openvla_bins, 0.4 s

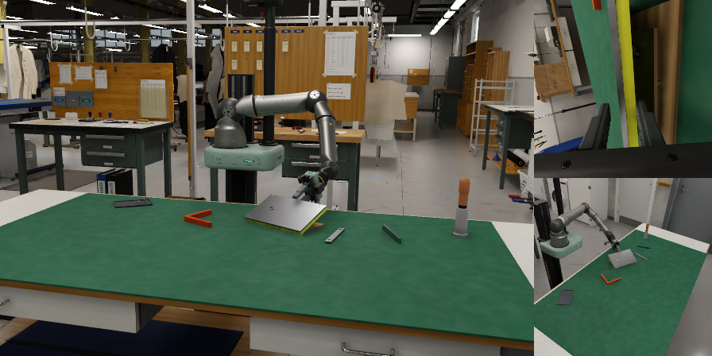R 113 83 1942, -60 51 -62, 24 85 46, 29. Base. Camera 532, 1 -98 -20

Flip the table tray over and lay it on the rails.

130 140 133 133 128 124 66 128 128 128
